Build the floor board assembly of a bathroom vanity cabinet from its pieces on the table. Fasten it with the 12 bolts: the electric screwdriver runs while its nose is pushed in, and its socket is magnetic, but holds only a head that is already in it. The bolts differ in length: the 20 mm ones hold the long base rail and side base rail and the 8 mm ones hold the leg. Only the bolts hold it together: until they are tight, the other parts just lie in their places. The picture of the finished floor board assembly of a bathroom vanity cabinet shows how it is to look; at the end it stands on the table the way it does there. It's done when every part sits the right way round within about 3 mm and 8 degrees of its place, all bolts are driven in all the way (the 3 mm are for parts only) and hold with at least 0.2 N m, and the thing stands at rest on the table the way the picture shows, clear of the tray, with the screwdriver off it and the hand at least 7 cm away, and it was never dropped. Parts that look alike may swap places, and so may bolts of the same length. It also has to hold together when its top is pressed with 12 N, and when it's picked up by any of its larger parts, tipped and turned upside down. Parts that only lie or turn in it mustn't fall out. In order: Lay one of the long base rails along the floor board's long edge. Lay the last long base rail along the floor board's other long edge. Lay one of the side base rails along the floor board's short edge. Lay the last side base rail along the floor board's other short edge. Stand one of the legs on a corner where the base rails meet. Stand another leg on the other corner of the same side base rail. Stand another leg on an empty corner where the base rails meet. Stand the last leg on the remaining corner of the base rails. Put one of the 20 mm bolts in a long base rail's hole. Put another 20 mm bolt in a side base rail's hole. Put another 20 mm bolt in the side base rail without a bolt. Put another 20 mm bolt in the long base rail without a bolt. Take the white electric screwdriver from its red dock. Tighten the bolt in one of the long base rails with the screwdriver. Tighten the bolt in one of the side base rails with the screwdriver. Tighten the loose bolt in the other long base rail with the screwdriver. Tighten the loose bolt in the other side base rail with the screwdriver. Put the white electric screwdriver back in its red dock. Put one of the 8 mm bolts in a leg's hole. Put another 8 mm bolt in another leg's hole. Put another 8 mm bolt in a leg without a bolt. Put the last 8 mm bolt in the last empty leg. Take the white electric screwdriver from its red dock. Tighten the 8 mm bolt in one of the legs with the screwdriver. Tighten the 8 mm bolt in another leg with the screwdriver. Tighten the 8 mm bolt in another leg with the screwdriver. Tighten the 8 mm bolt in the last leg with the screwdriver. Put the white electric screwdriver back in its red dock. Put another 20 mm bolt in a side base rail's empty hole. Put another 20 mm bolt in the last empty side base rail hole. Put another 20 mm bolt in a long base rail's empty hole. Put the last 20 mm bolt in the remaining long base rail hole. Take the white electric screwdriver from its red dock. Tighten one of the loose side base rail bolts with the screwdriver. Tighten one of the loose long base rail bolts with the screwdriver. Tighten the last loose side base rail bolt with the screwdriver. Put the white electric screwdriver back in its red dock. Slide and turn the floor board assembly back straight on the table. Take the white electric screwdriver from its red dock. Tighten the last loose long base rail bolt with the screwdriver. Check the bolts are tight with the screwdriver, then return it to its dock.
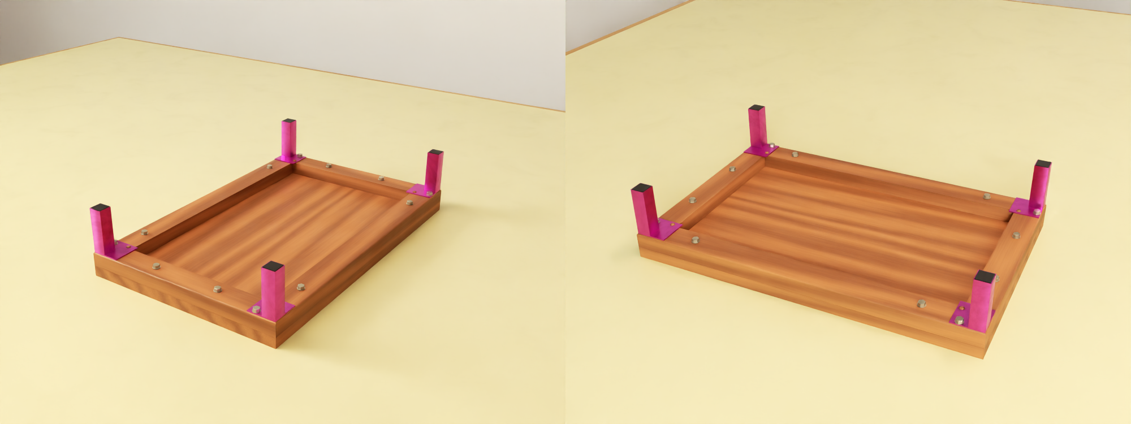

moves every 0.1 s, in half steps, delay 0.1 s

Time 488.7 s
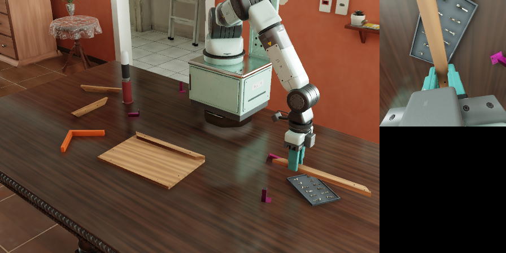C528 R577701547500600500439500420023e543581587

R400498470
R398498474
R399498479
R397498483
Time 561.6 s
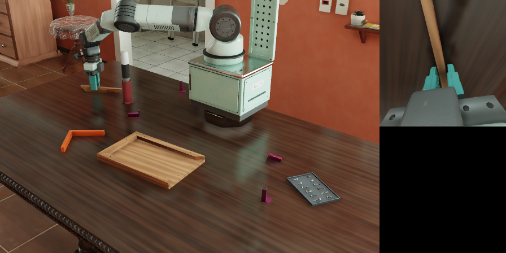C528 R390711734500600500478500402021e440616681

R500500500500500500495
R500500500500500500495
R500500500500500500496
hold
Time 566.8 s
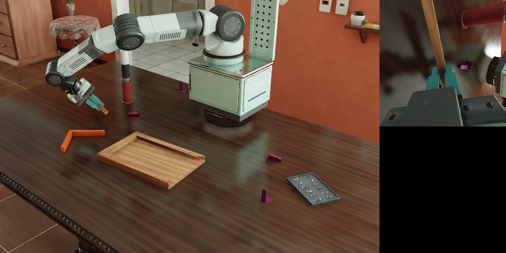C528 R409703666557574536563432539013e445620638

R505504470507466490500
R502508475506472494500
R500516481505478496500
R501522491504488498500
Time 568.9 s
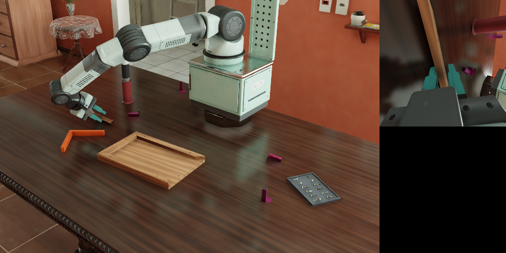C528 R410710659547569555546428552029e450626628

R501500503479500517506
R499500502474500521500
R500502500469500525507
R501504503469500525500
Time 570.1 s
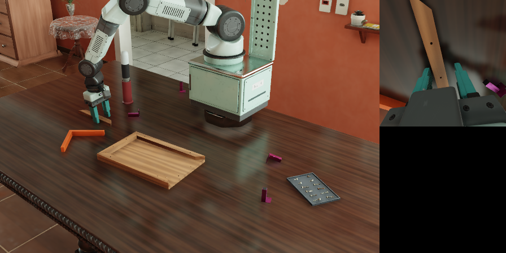C528 R410713659506600507565491575047e450588640

R498504499489500510500
hold
hold
hold
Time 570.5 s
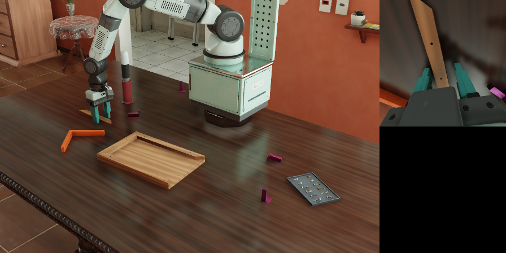C528 R410714659500600500565500576047e449585648

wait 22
R499500497
R497500493500498500500
R498500492500496500460
R499500494500496500460
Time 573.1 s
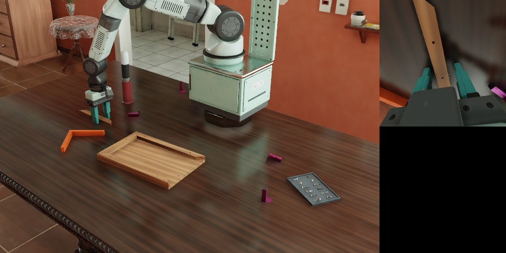C528 R410714658500600500565500576047e449585647

R501500498500498500460
R500500500500500500463
hold
hold
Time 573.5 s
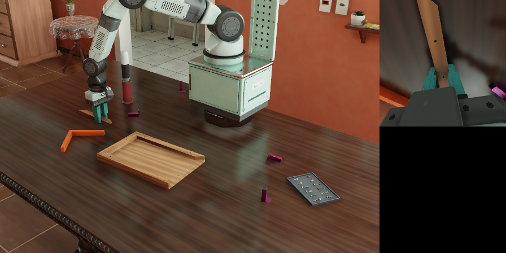C528 R410714658500600500564500577023e449585647

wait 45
R500496500
R500488500
R502476497
R504462491500496500500
R507454478500492500500
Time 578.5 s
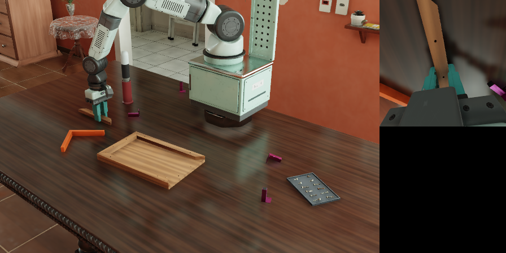C528 R410712658500600500564500577023e450583647

R512458460500486500500
R518466440500480500500
R524476420500472500500
R529490412500468500500
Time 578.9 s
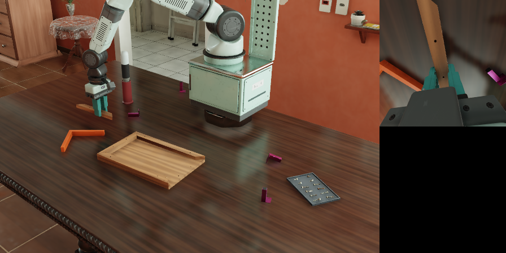C528 R412703650500600500556500583023e455576642

R535496406500464500500
R543498404500464500500
R547500406500464500500
R550502406500466500500
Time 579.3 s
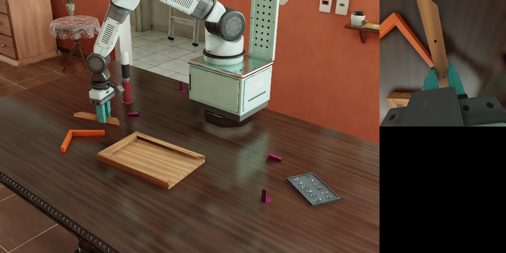C528 R419702631500600500534500594023e462574632

R555502409500464500500
R557502413500464500500
R562500416500464500500
R567498419500466500500
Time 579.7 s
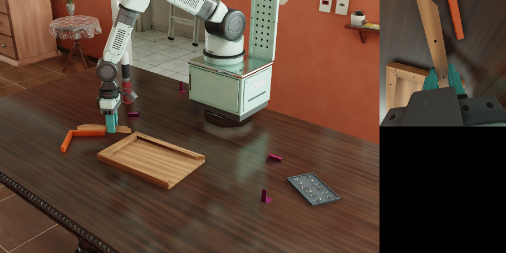C528 R430702612500600500509500600023e469573622

R572498423500464500500
R575498425500462500500
R578496429498462499500
R581496434498464499500
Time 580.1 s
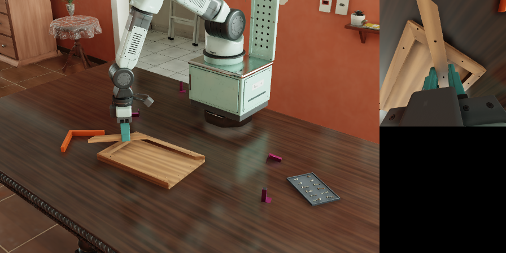C528 R445702596500600500483500599023e478571613

R585498436500464500500
R588498438500464500500
R589500444500462500500
R593500449500462500500
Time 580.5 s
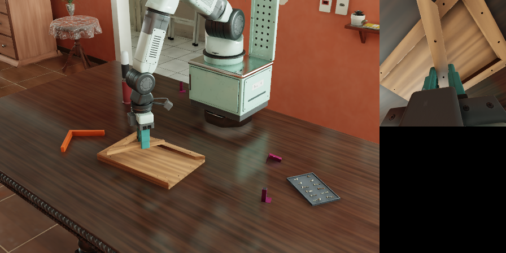C528 R462701582500600500458500591023e489570606

R593500453500462500500
R596498455500462500500
R593498463500462500500
R591502471500466500500
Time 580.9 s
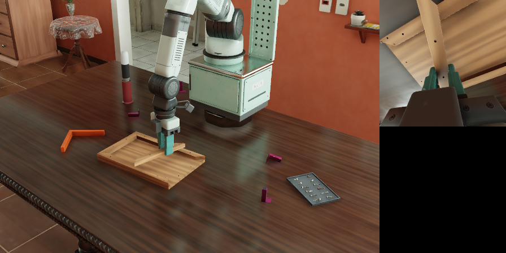C528 R481701572500600500435500576023e501569600

R575508480500472500500
R556514487500478500500
R534518491500486500500
R517520497
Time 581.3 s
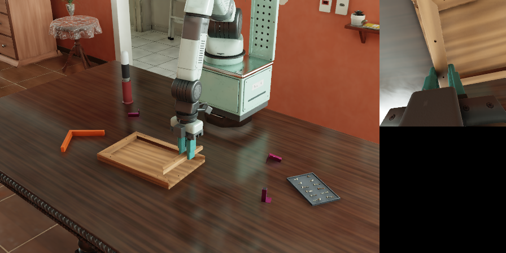C528 R497703567500600500420500560023e511569596

R506518499499498497500
R500512500
R498506499500500500500
hold
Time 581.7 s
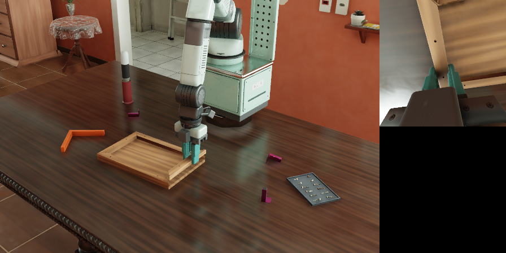C528 R499706567501600500418501558023e511572594

hold
hold
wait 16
R499502497
R501504496
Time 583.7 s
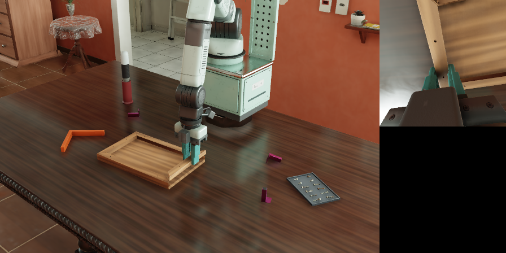C528 R499706567500600500419500558023e511572594

R499508494
R499510494
R501514496
R501514498
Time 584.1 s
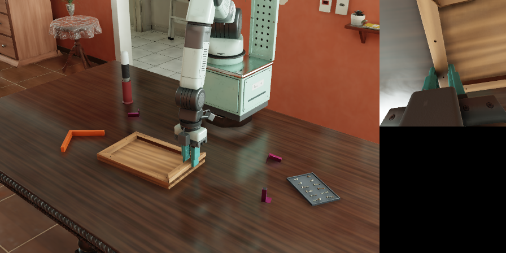C528 R499708566500600500419500558023e511574593

R500512500
R497508501
R497504501
R496502502
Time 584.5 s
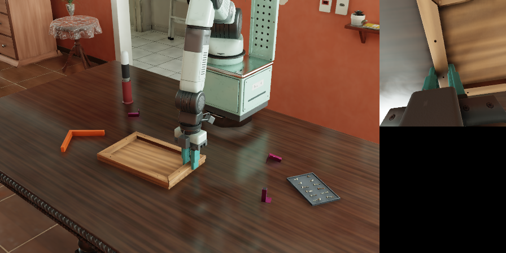C528 R499711566500600500419500558023e510576592

R496502502
hold
R499502502
R499504502
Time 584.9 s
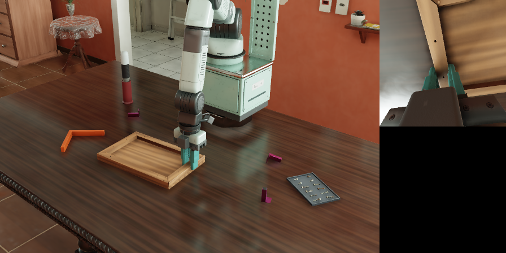C528 R499711566500600500418500558023e510576592

R499506502
hold
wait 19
R498498499500500500500
R498496499
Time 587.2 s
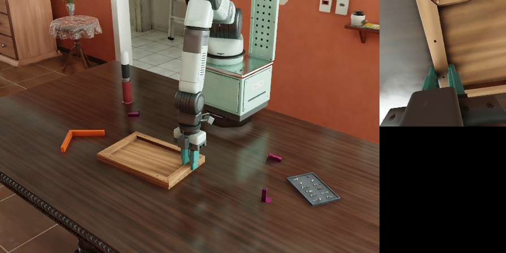C528 R498711566500600500418500558023e509576592

hold
R500498500
hold
R501498503500502500500
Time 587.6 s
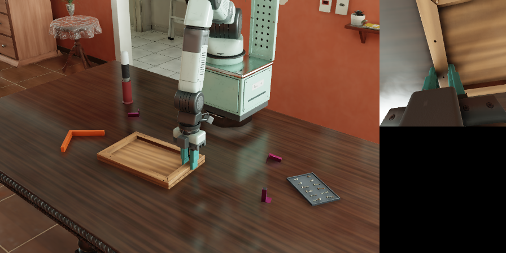C528 R498711566500600500418500558023e509576592

hold
hold
R500502500
hold
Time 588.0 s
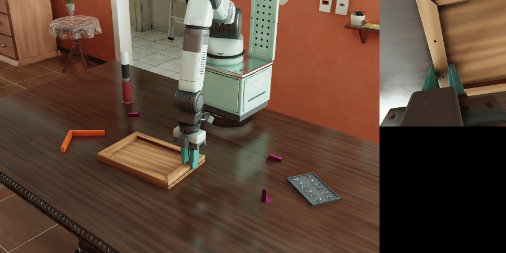C528 R498711566500600500419500558023e509576592

R501504498
hold
R500504500
hold
